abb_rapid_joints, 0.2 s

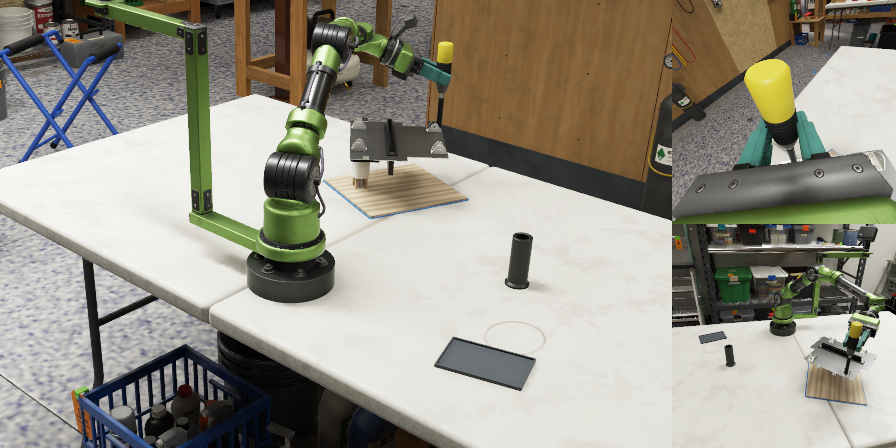R joints -24 47 5 59 -99 87 -105, 621 95 1023, 59 -70 -40, -76 -65 0, 35. Camera -1131 -1054 1618, 69 58 -43, 65 -76 3
MoveAbsJ [-24.2,46.9,4.9,58.8,-98.8,87.5,-105.3], vmax, fine, tool0;
g_MoveTo 34.6;

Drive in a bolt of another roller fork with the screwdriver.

MoveAbsJ [-24.4,46.8,4.7,58.6,-98.8,87.7,-105.8], vmax, fine, tool0;
g_MoveTo 24.7;
